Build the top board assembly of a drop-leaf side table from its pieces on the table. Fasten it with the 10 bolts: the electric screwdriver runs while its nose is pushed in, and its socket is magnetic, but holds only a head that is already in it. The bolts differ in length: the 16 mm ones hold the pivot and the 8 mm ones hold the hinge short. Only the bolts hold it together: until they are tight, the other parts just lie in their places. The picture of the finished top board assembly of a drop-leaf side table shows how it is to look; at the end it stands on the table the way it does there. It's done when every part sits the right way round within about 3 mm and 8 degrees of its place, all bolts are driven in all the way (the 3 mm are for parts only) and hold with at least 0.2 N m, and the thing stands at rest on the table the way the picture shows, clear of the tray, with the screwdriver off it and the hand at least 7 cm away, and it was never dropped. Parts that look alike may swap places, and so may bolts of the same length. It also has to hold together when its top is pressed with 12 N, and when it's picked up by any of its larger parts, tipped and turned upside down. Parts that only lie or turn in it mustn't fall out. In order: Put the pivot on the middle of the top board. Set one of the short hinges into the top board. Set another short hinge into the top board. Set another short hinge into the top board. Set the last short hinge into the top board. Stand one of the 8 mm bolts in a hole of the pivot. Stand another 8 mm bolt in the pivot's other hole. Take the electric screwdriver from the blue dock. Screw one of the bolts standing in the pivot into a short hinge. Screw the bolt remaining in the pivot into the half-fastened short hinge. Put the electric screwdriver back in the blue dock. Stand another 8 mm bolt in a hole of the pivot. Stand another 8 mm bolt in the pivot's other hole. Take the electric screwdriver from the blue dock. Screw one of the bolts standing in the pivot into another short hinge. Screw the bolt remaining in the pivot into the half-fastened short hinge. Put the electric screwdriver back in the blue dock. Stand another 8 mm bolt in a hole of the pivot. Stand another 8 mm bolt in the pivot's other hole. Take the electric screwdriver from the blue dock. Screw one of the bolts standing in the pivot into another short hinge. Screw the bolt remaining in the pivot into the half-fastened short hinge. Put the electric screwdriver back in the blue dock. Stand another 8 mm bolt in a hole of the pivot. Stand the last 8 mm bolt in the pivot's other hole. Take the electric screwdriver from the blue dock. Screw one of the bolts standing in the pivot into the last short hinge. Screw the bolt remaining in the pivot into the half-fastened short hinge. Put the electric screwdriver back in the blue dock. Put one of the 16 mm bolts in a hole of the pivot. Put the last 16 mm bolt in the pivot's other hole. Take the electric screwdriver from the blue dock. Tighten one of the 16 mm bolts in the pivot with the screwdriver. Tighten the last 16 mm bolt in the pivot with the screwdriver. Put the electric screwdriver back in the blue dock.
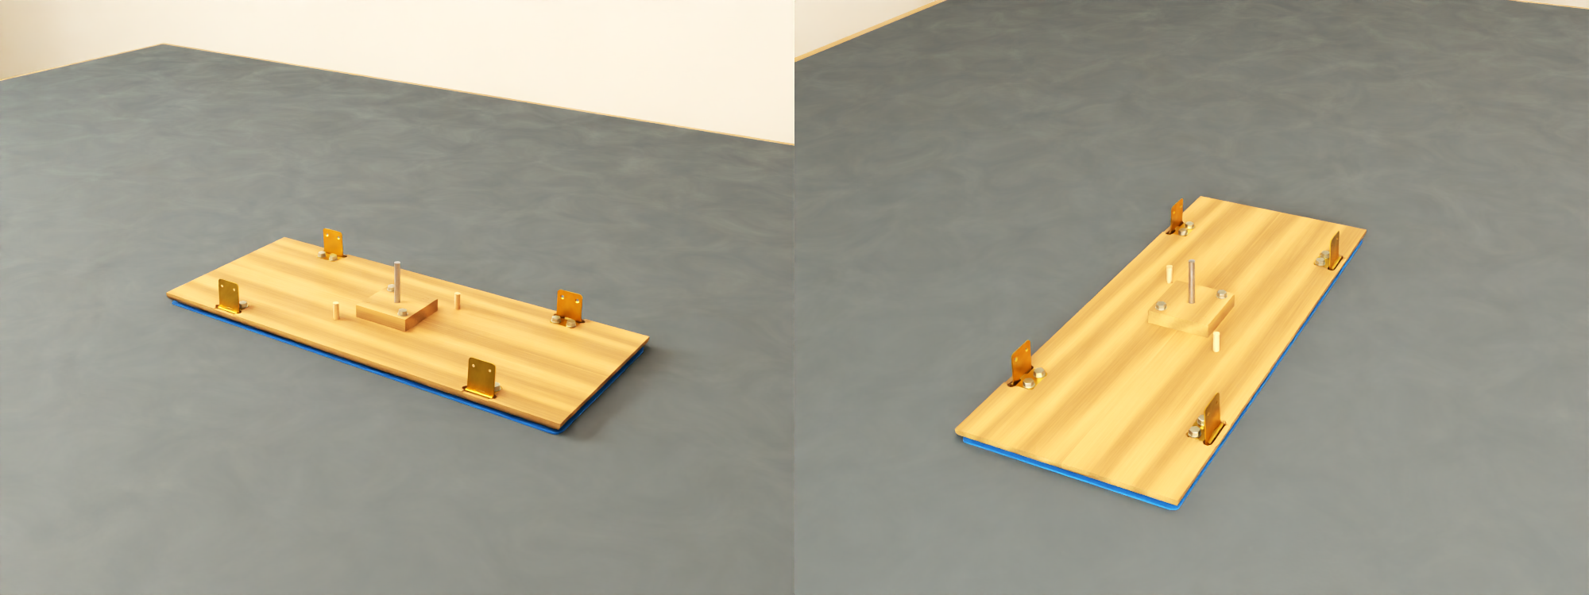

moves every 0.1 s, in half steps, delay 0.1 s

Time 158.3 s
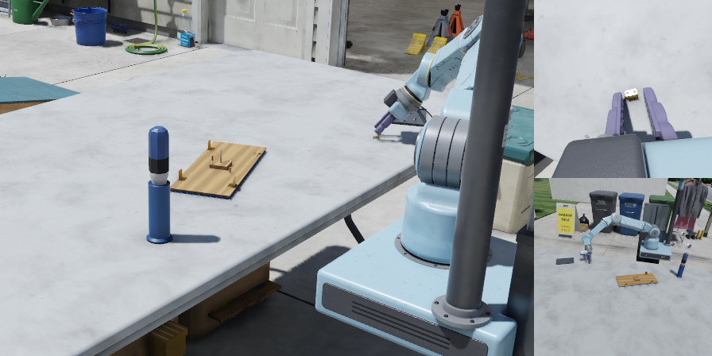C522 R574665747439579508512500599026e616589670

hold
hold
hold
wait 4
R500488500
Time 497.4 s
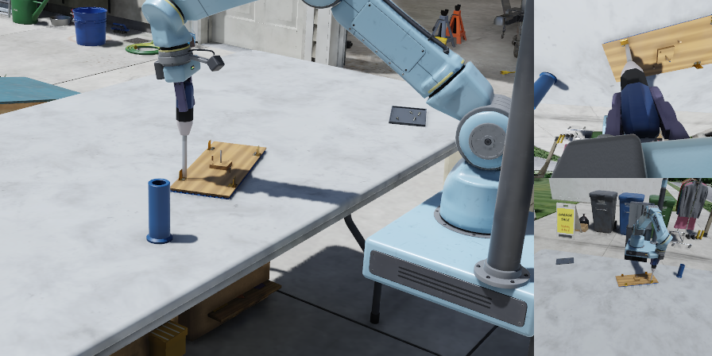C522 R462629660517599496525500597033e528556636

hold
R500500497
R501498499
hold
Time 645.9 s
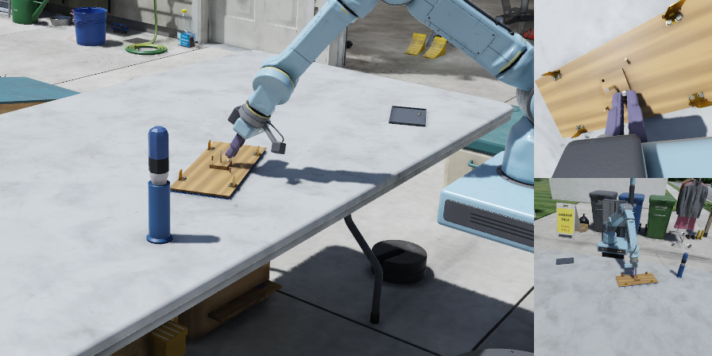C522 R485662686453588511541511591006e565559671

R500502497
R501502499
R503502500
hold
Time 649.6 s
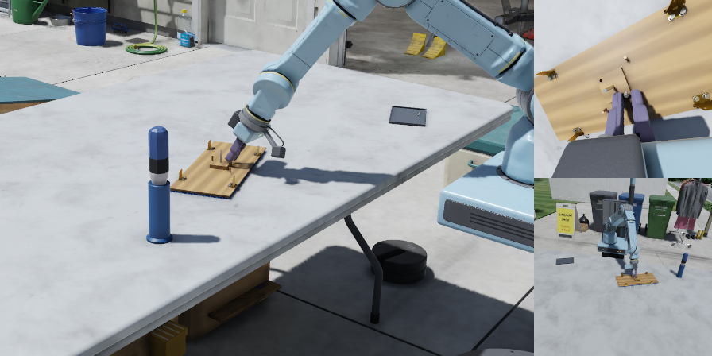C522 R485664686453588511541511591011e564561671

R499492499
R499486501
R499478501
R500476500
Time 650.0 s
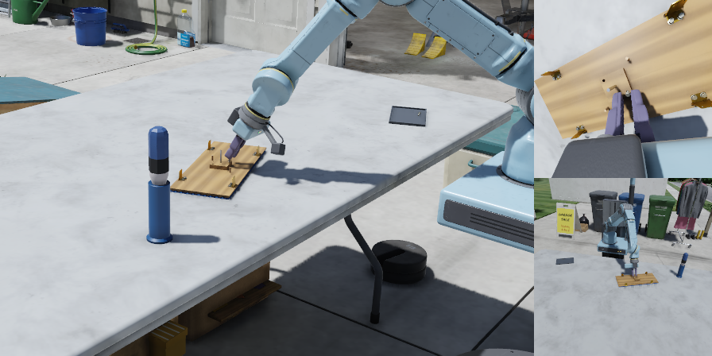C522 R484662686453588511541511591011e565560671

R500476500
R500484500
hold
hold
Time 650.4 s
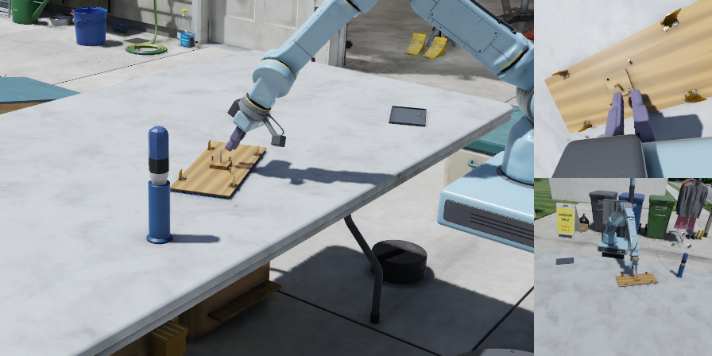C522 R484658686453588511541511591011e567557671

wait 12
R501492501
R506472503
R518458513
R544470538500502497500
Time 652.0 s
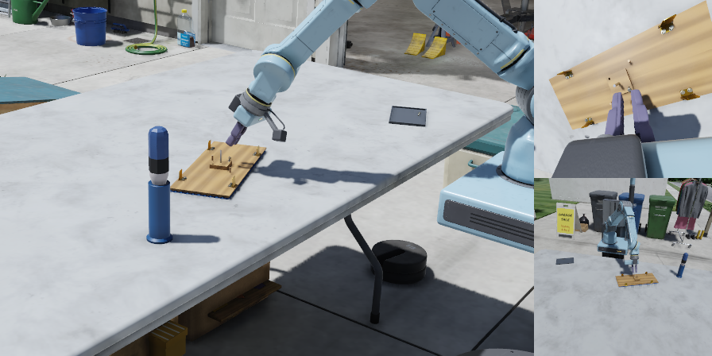C522 R485654686453588511541511591011e568555671

R565488560499502496500
R576498566497502494500
R577500564497502494500
R577502562497502491500
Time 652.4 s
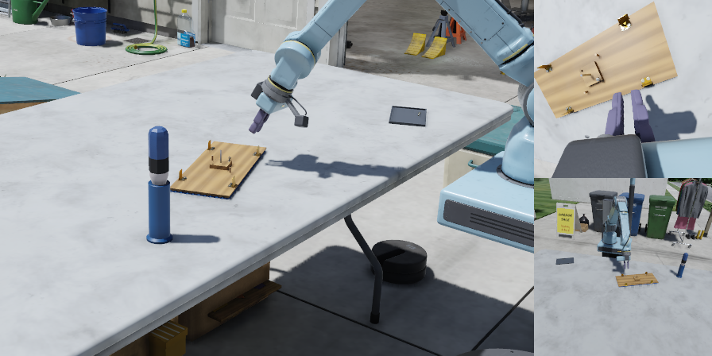C522 R499651699456589510543510590011e576547680

R576502563497504491500
R577502562497504491500
R582502563497504491500
R579500566497504491500
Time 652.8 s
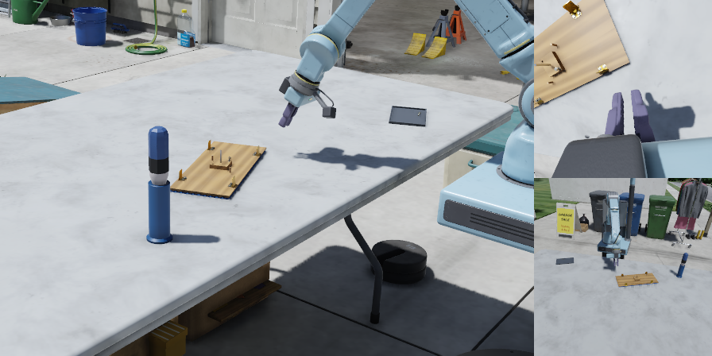C522 R516651713462592510546509588011e584542692

R577498567497502491500
R573498566496502490500
R575500564496504490500
R577500564497504489500
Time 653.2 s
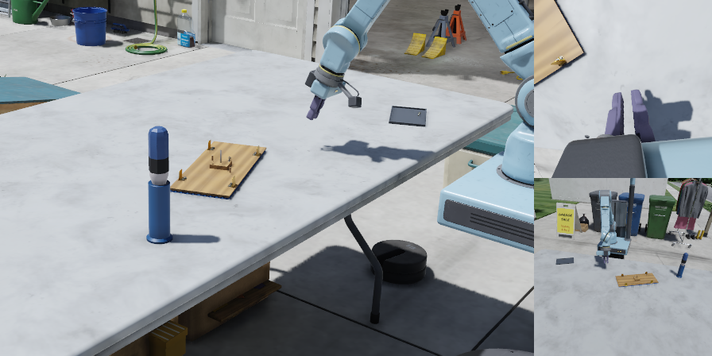C522 R533651727468594509548508587011e594539703

R577500564497504489512
R575500564496504490500
R576502566496504490500
R576504563496504490500
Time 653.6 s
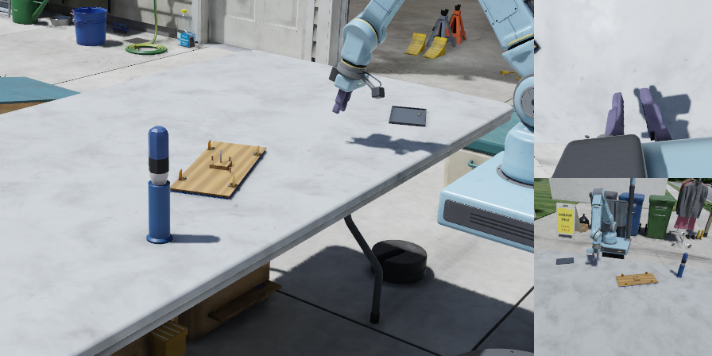C522 R549651742476597508551506586023e604537712

R576504563496504490500
R577500564496504490500
R576498563497502491500
R576498569497502491500
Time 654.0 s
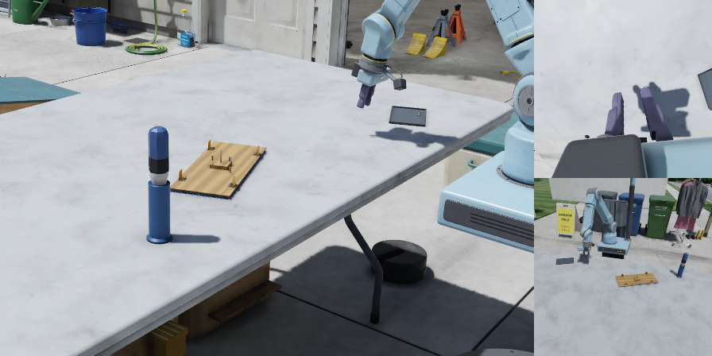C522 R566651756483598505554505584023e613537720

R577500570496504490500
R577500567497504489500
R577502564497504491500
R576502566499502493500
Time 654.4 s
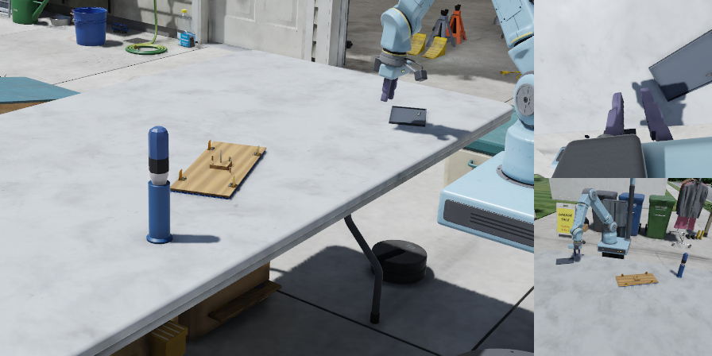C522 R583651771491599504556502583023e621539727

R576502569499502493500
R572504564497502491500
R566510558497502494500
R559518551499502496500
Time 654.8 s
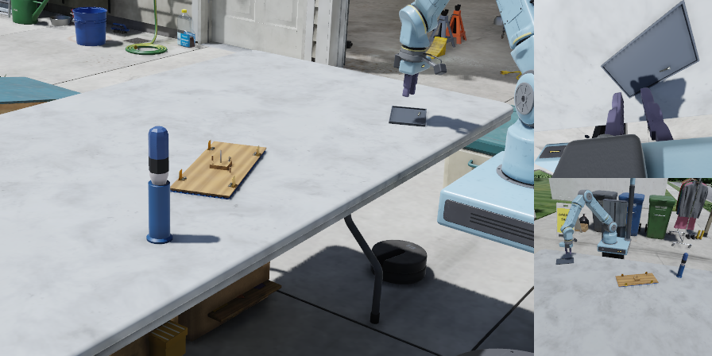C522 R600653787496600502558501582023e630543736

R553526544499502496500
R533536529499502496500
R519544518
R508540509
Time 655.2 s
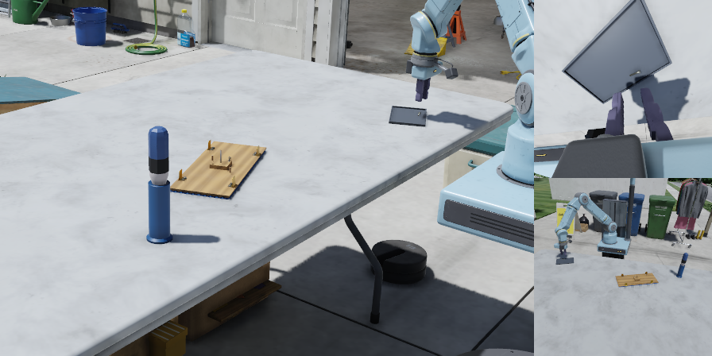C522 R608659794499600501559500581023e632548741

R503530503
R500516500
hold
R500500500
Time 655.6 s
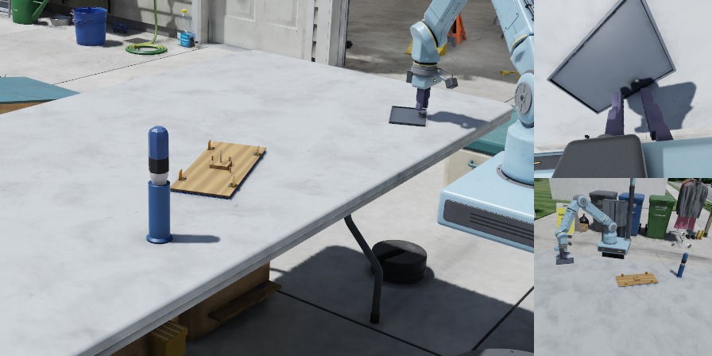C522 R609664794499600501559500581023e631552745

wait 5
R500500500499500499500
hold
hold
hold
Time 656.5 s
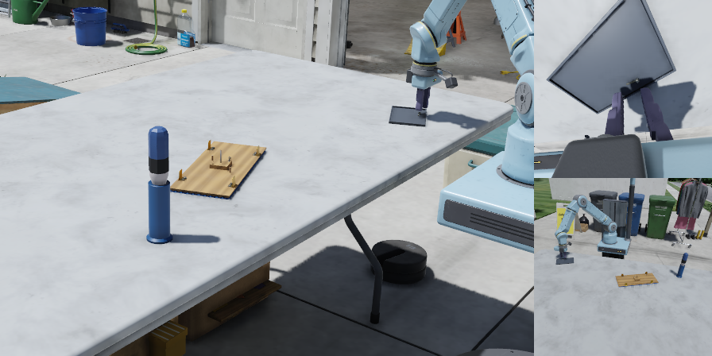C522 R609664794500600500559500581023e631552745

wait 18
R497502503
R493506510500498500500
R490512515
R491514511500498500500
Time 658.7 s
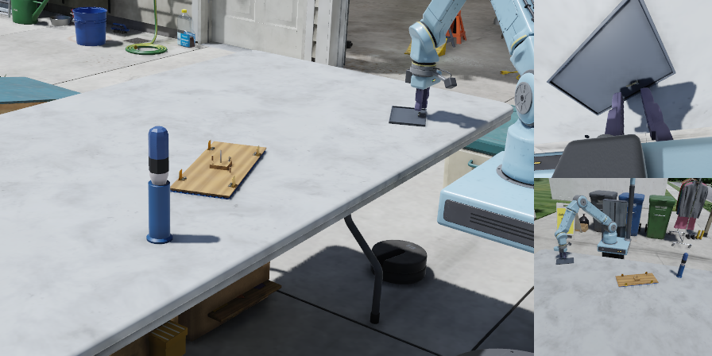C522 R608665796500600500558500581023e630554746

R494512508
hold
hold
R500500500
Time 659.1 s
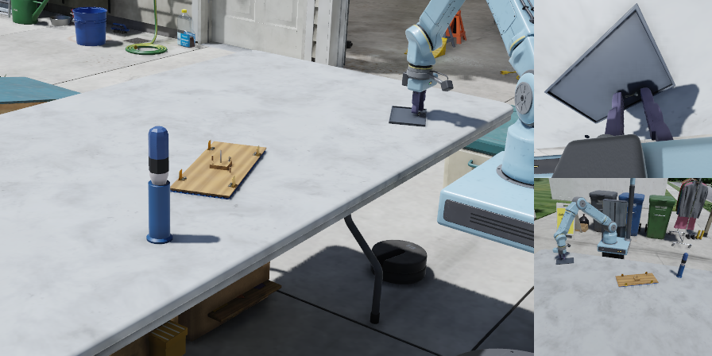C522 R607667797500600500558500582023e630556747

hold
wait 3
R500504500
R501508499
R501510499
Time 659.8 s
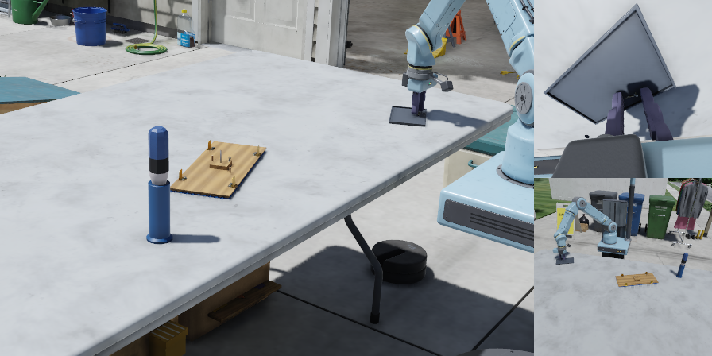C522 R607668797500600500558500582023e630556747

R503510497
R503510497
R501510499
R500500500
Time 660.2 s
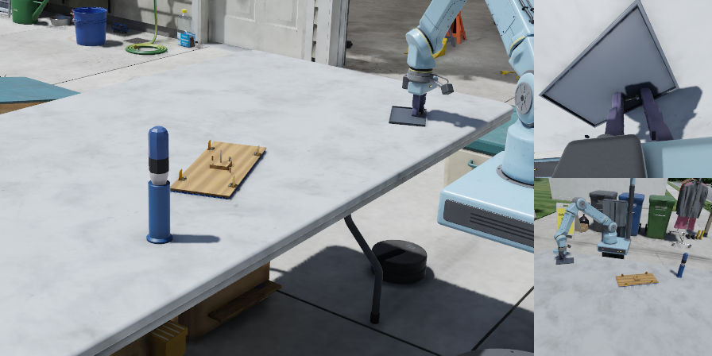C522 R607669797499600501558500582023e630557748

hold
hold
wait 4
R500500500500500500477
hold
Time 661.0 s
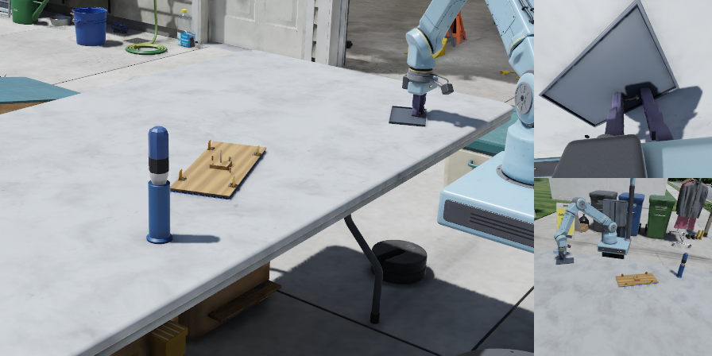C522 R607669797500600500558500582023e630557748

hold
hold
hold
hold
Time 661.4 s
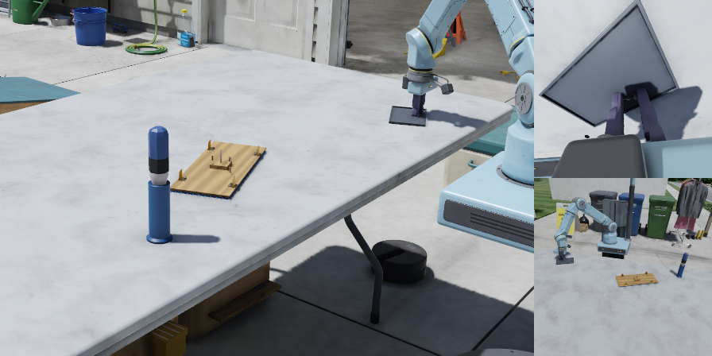C522 R607669797500600500558500582018e630557748

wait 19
R500498500500498500500
R500486500500488500500
R500478500500476500500
R499482499500462500500
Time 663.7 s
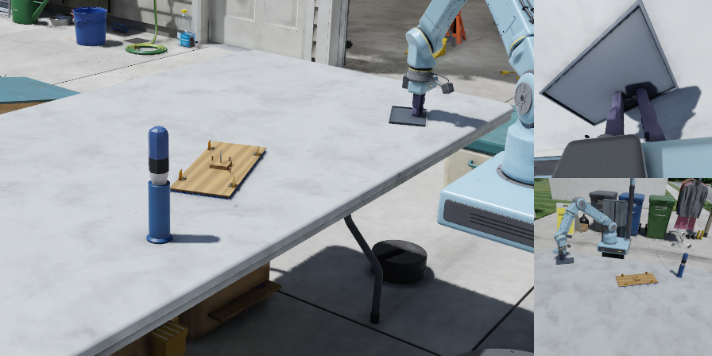C522 R607668797500600500555500584018e630556747

R497496497500452500500
R497506497500454500500
R499512499500464500500
R500508500500480500500
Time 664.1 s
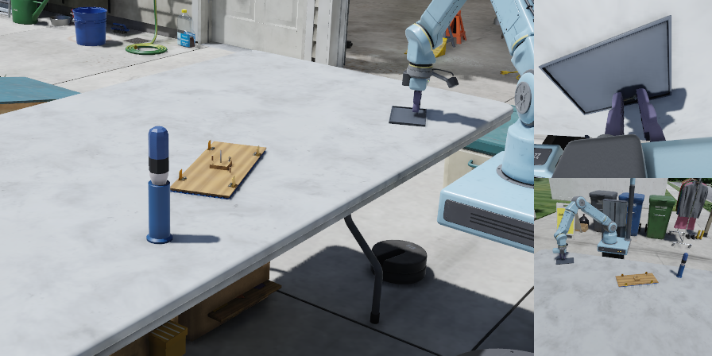C522 R607666796500600500526500597018e633555748

R500502500
R500500500
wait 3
R500502500
R500506500
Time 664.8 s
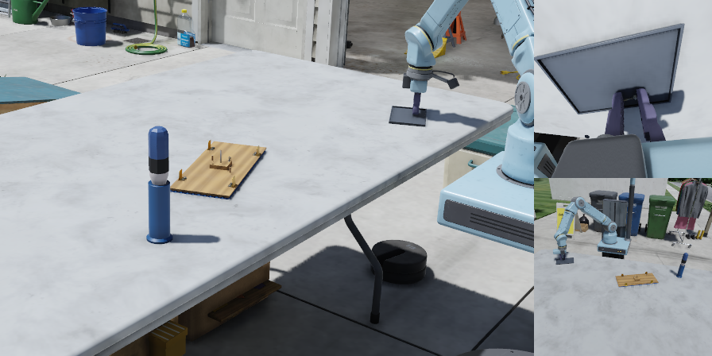C522 R607667796500600500517500599018e634556748

R500508500
R500508500
R500506500
R500506500
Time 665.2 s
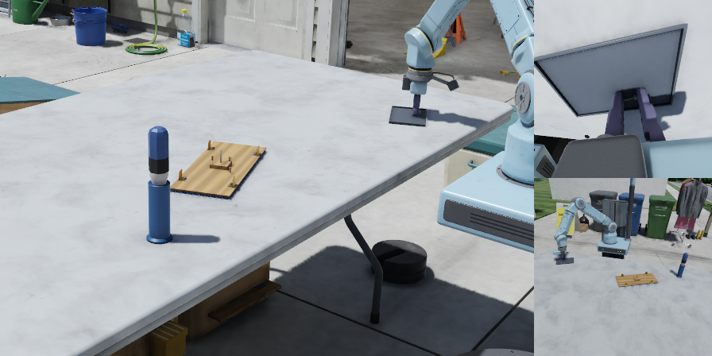C522 R607669797500600500517500599018e634557749

R500506500
R500500500
hold
hold
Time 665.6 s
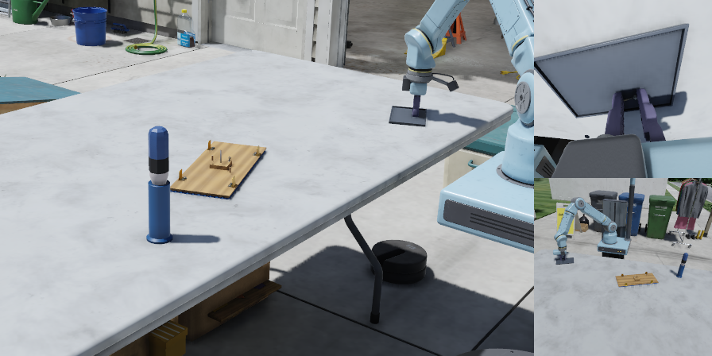C522 R607669797500600500517500599018e634557749

hold
hold
hold
R500500500500500500515
R500500500500500500505
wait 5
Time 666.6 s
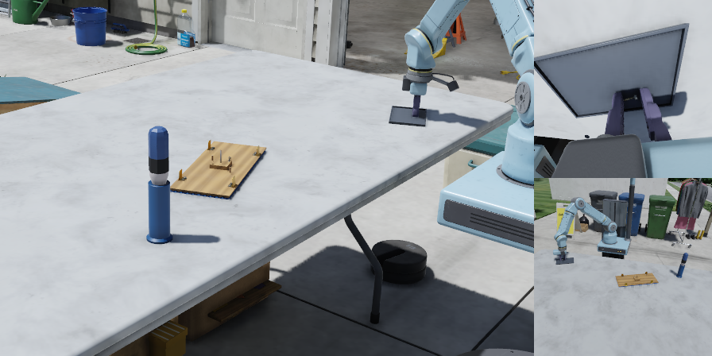C522 R607669797500600500517500599023e634557749

R500500497
hold
R499496499
R500490500
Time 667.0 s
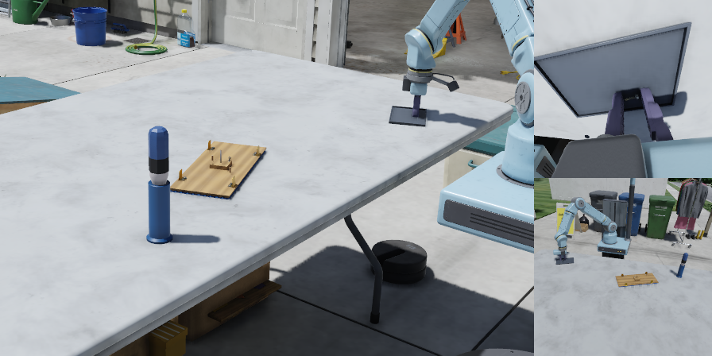C522 R607669796500600500517500599023e634557749

R500484500
R500480500
R499480501
R500484500
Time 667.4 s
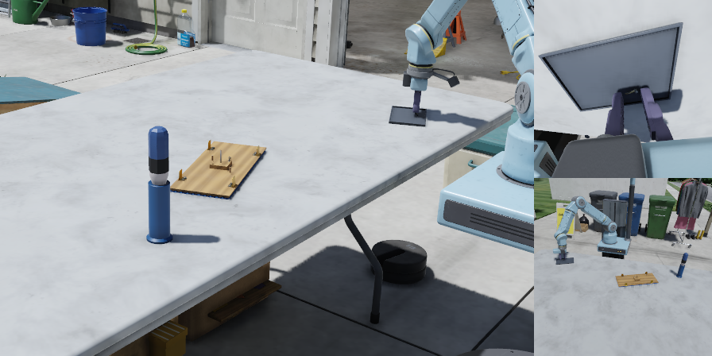C522 R607665796500600500517500599023e634555747

R500492500
hold
hold
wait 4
R500498500500500500488
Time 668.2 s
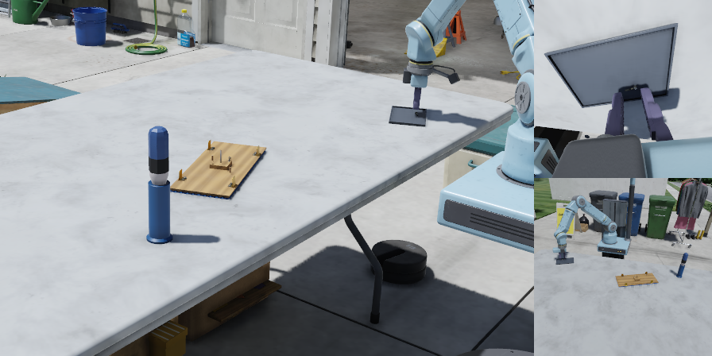C522 R607664796500600500517500599023e634554747

R500482500499504499500
R500460500499508496500
R499456501497522489500
R497466503495538480500
